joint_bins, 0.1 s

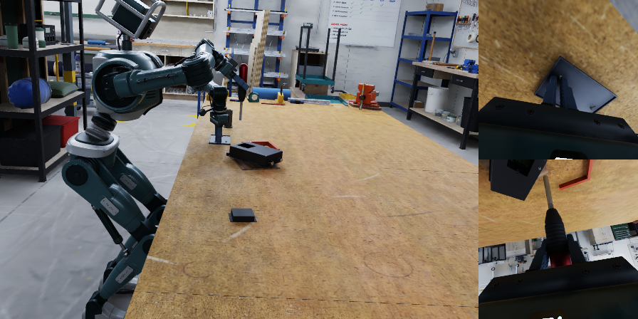R joints 105 25 -80 116 -121 90 -101, 489 -20 285, 77 13 -63, -17 99 0, 33. L joints 77 44 -87 117 -103 89 -86, 394 153 15, 3 1 -100, -36 93 0, 9. Torso joints 272. Base. Camera 429 -1713 511, 3 95 -30, 100 -1 6

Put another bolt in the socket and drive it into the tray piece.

128 128 128 128 128 128 128 0 128 128 128 128 128 128 128 0 128 128 128 128
